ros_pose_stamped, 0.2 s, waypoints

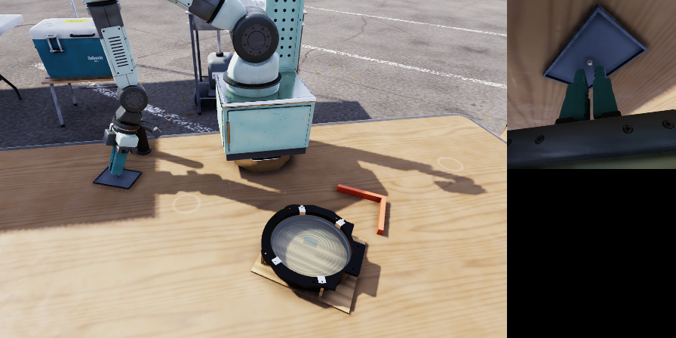R 55 -441 36, 19 -38 -90, 90 44 0, 11. Camera 814 -186 591, -77 16 -62, 18 98 2
pose: {position: {x: 0.0549, y: -0.4413, z: 0.0360}, orientation: {x: 0.515, y: 0.829, z: -0.115, w: 0.185}}
gripper: {position: 0.0110}

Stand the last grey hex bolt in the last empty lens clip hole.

pose: {position: {x: 0.0562, y: -0.4419, z: 0.0340}, orientation: {x: 0.515, y: 0.829, z: -0.115, w: 0.185}}
